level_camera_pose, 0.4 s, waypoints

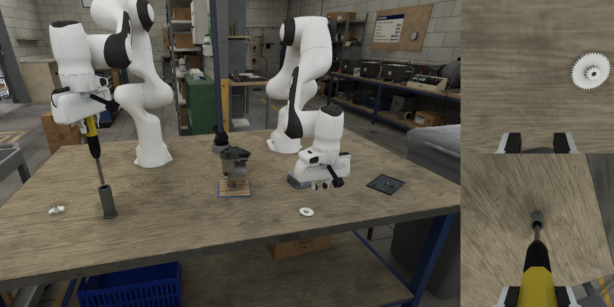R -427 238 755, 1 100 0, -21 0 -98, 30. L 324 490 821, 0 100 0, -98 0 -22, 30. Camera 1325, 0 40 92, 100 1 0
R393560439501600500479500402030 L581622455500600500402500478030

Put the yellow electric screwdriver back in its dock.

R393563439501600500479500402000 L577622451500600500403500477030
